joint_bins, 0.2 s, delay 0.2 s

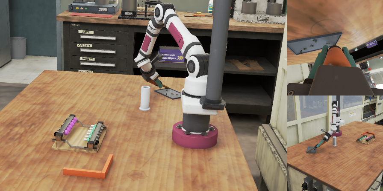R joints 57 54 98 -111 46 -20, 153 -525 57, -30 -71 -63, 69 -62 38, 32. Camera 150 1472 652, 3 -95 -31, -100 -5 5

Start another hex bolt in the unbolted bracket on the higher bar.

126 131 120 140 135 88 0
